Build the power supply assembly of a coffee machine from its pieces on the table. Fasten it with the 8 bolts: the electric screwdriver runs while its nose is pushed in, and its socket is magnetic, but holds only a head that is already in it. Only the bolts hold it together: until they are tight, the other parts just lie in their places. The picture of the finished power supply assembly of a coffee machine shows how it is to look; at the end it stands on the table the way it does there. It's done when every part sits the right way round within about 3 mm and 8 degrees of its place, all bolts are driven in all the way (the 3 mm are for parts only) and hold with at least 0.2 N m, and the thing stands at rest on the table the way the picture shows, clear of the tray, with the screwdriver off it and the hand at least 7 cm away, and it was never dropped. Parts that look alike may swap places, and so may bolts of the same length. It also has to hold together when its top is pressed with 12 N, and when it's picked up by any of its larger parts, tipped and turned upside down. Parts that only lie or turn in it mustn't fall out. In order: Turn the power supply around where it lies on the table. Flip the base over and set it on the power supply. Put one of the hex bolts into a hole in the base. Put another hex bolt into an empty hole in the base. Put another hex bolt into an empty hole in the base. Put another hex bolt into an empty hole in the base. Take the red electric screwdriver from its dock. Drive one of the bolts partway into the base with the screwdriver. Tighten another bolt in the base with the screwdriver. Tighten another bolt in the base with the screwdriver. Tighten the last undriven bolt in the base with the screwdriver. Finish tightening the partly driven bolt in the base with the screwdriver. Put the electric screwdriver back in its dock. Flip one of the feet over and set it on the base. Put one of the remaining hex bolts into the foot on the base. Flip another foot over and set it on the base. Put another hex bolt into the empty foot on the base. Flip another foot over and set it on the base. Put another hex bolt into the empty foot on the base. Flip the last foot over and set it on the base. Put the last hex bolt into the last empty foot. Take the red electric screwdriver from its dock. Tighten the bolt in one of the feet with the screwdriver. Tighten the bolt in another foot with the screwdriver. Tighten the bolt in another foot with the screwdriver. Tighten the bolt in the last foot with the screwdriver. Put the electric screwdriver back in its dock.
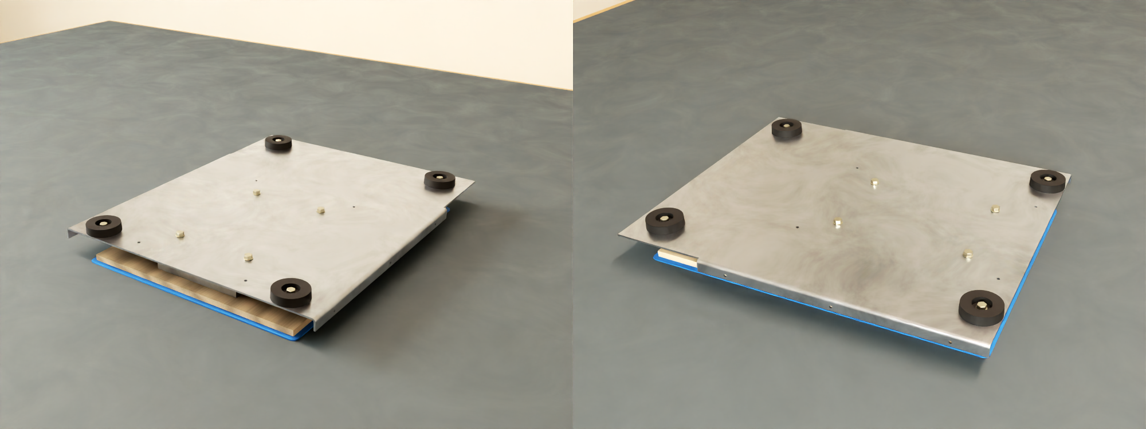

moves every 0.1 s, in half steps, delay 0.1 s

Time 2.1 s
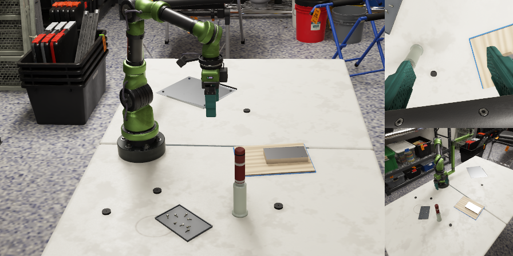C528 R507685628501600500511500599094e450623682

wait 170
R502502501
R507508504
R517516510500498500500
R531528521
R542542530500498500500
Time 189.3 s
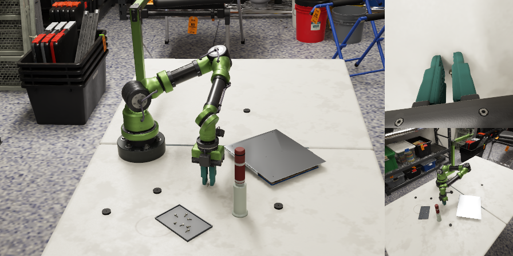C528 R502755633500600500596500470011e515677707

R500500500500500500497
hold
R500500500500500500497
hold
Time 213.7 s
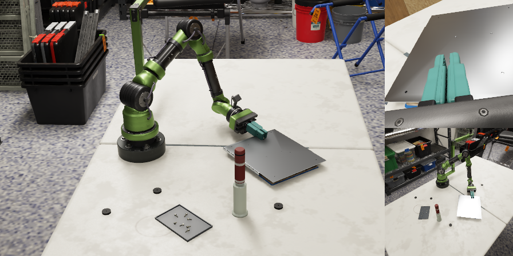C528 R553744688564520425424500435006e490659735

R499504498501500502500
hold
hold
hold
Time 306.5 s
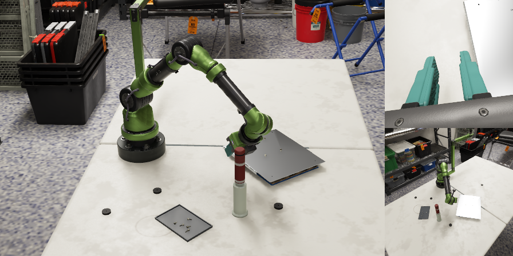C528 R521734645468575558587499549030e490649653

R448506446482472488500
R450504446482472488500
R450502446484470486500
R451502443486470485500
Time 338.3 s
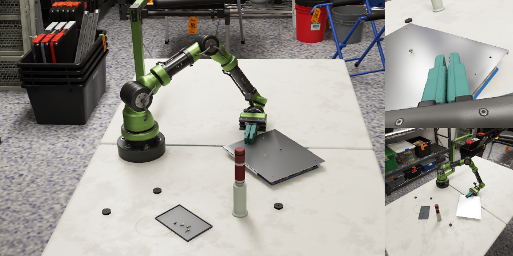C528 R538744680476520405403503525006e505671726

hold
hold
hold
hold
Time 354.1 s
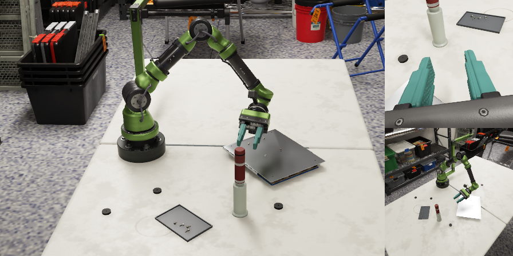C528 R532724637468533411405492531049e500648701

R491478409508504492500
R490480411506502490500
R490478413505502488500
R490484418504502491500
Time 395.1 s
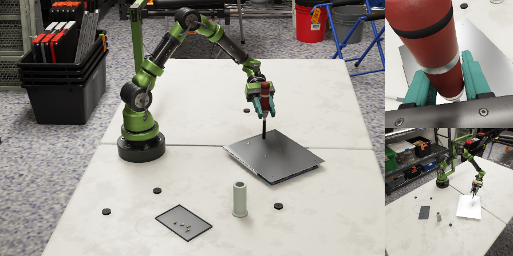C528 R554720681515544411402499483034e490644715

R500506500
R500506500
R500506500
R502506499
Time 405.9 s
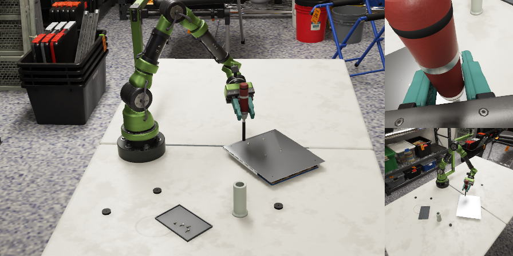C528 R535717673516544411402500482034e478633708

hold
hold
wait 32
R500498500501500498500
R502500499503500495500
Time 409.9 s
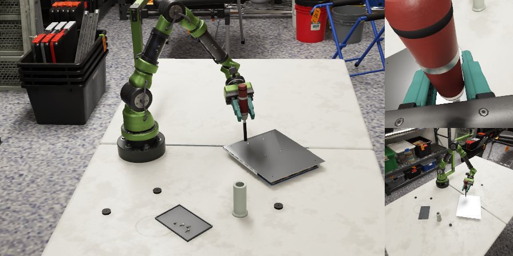C528 R536718672519545413402507483034e477633707

R501506496504500493500
R501506498503498495500
R502504499
R500502500499500498500
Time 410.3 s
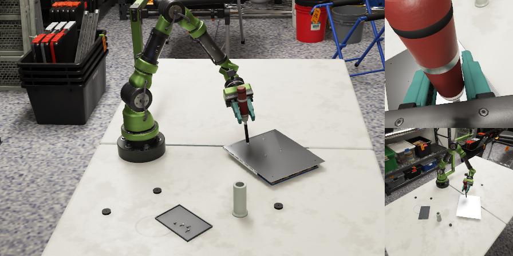C528 R536719672521546414402512482034e477633706

R500502500
R500502500
R501502502
R501502502
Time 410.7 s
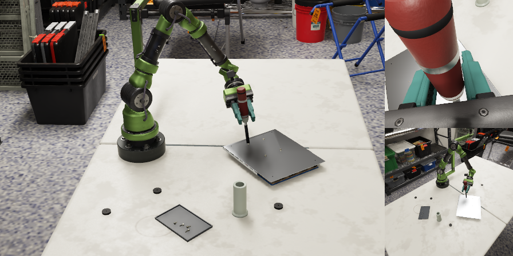C528 R536720672521545413402512482034e478633707

hold
R502500501
R501500502
hold
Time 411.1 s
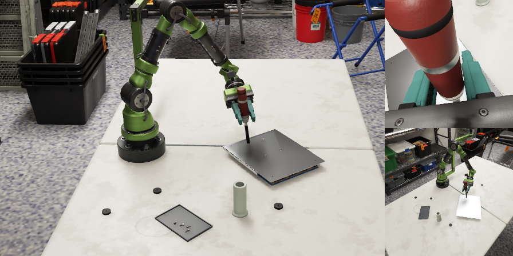C528 R536720672521545413402512482034e478633707

R496500499
R497502497
R499502496
R501502498
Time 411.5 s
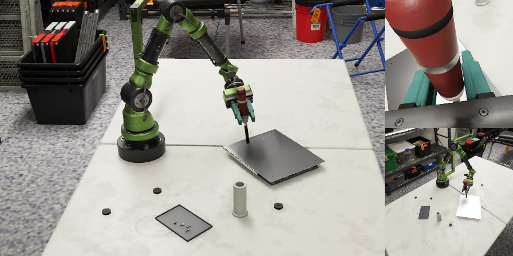C528 R536720672522545414402513482034e478633707

R502502499
R503504503
hold
R498504501
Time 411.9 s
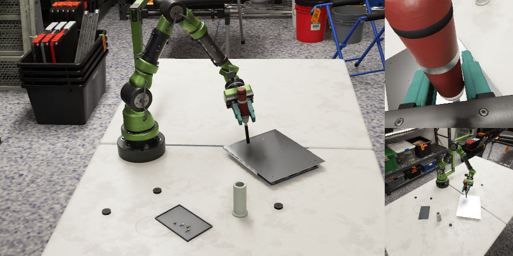C528 R536720672522545413402513482034e478633707

R498506499501500502500
R499508498
hold
R498508499
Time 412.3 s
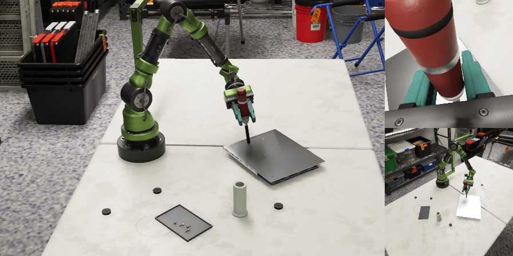C528 R536721672522546414402513483034e478633707

hold
R498506501
hold
hold
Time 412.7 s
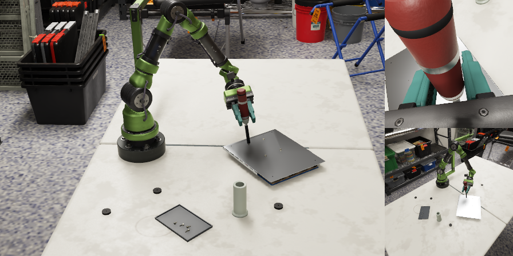C528 R536721672522545414402514483034e478634707

hold
hold
R500504500
R501502502
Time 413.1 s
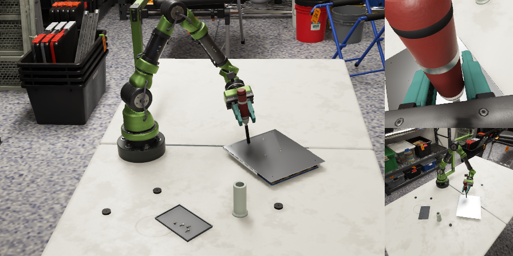C528 R536721672522545414402513483034e479634707

R505498503498500509500
R510496506496500514500
R512498507494500516500
R512498507496500516500
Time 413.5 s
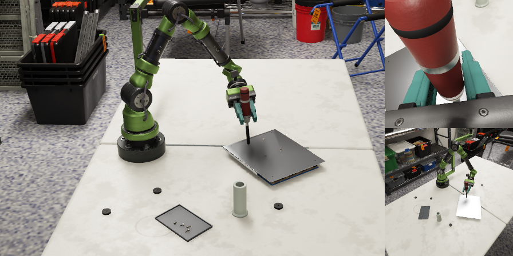C528 R538720672518545412402506483034e480635708

R508498506498500509500
R503500503499498504500
R501500502501498502500
hold
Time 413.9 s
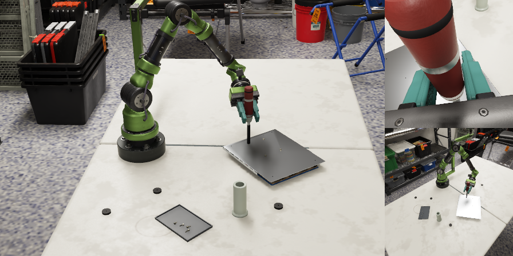C528 R540720673516543411402500482034e482636709

hold
hold
hold
hold
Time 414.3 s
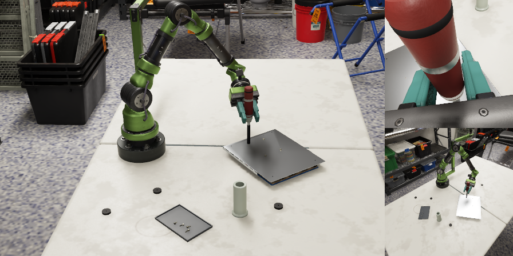C528 R539720673516543411402500482034e482636709

hold
hold
hold
hold
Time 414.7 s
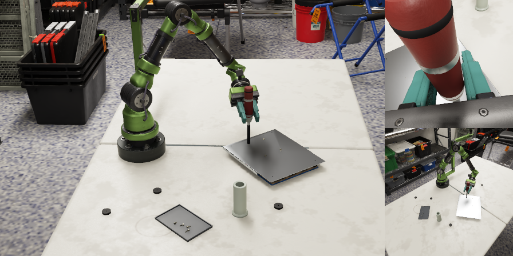C528 R539720673516543411402500482034e482636709

hold
hold
hold
hold
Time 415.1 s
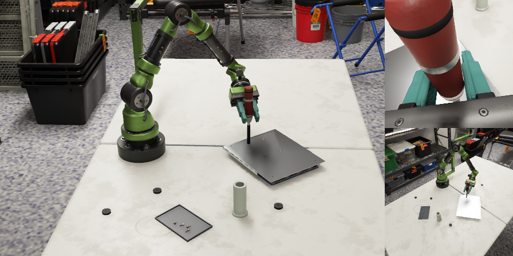C528 R539720673516543411402500482034e482636709

hold
hold
R498502501
R498504501
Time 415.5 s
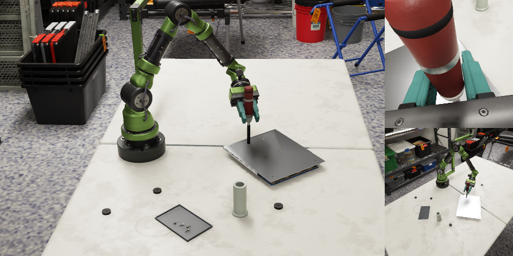C528 R539720673516543411402500482034e482636709

R498506501
hold
hold
R498506501
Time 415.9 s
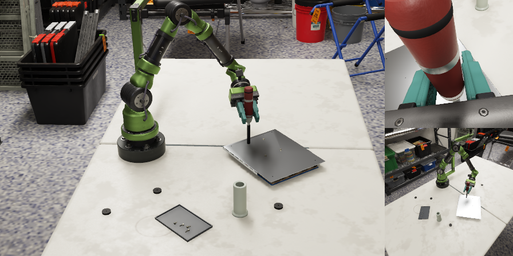C528 R539721673516544412402500482034e482636709

R500506500
hold
hold
hold
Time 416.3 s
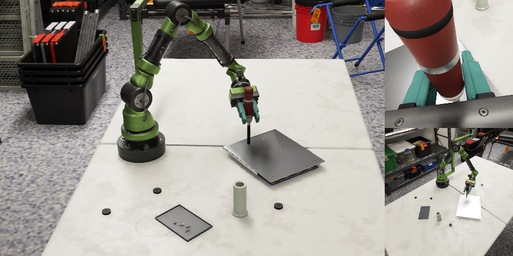C528 R540721673516544412402500482034e482636709

R500506500
hold
R498506501
hold
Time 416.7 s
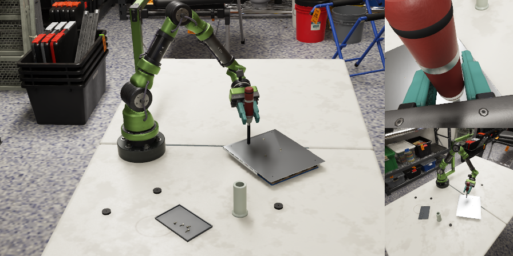C528 R540721673516544412402500482034e482636709

hold
hold
hold
hold
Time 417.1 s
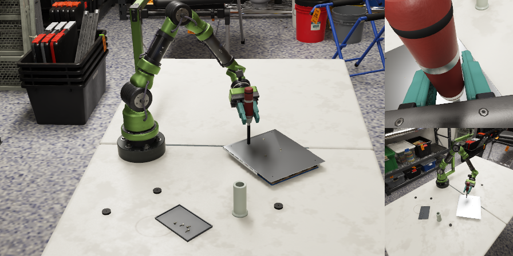C528 R540721673516544412402500482034e482636709

R500506500
hold
hold
hold
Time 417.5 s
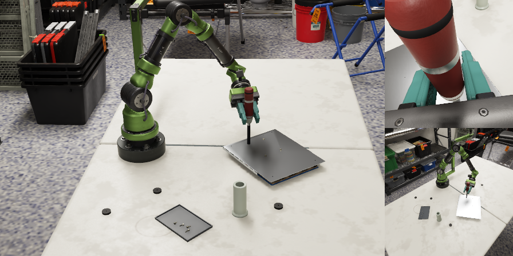C528 R540721673516544412402500482034e482637709

R500506500
hold
R500506500
R498506501
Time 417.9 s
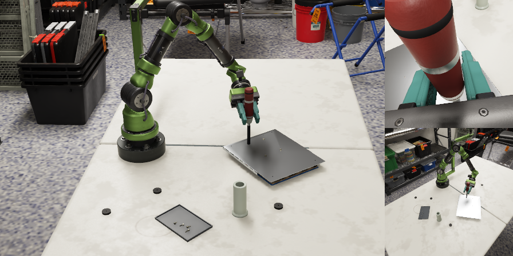C528 R540721673516544412402500482034e483637709

hold
R498506501
hold
hold
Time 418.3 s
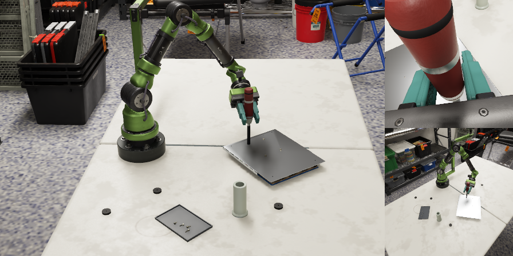C528 R540722673516544412402500482034e483637709

R500508500
hold
hold
R498506501
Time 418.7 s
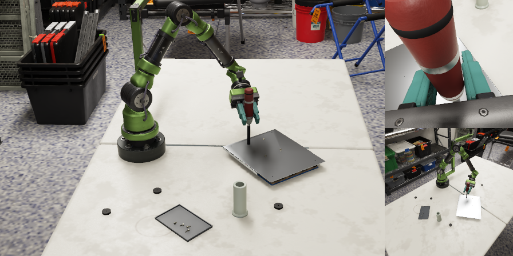C528 R540722673516544412402500482034e483637710

hold
hold
R501506502
hold
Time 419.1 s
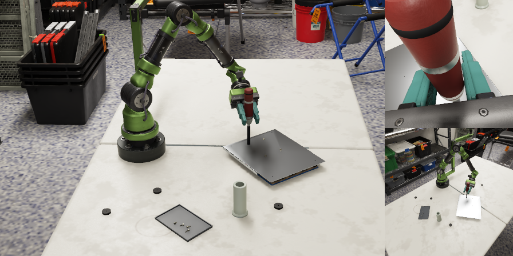C528 R540722673516544412402500482034e483637710

hold
hold
hold
hold
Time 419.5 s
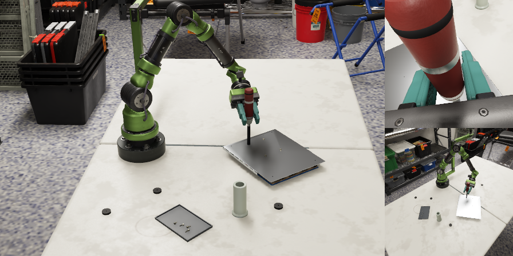C528 R540722673516544411402500482034e483637710

hold
hold
hold
R498506501
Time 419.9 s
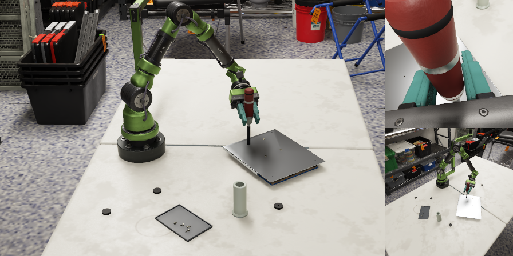C528 R540722673517544412402500481034e483637710

hold
hold
hold
hold
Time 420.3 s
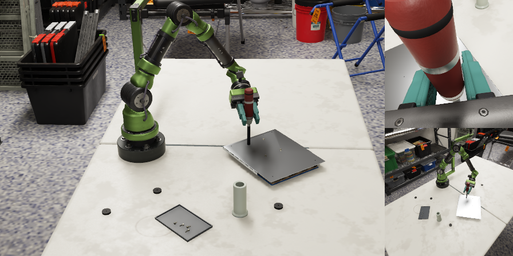C528 R540722673516544412402500482034e483637710

hold
hold
hold
hold
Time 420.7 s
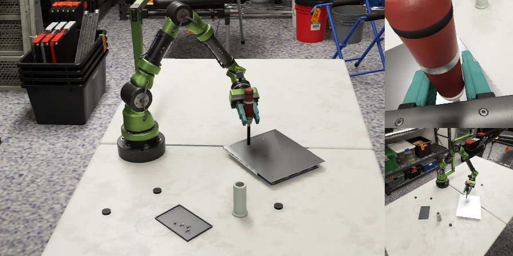C528 R540722673516544412402500482034e483637710

hold
hold
hold
hold
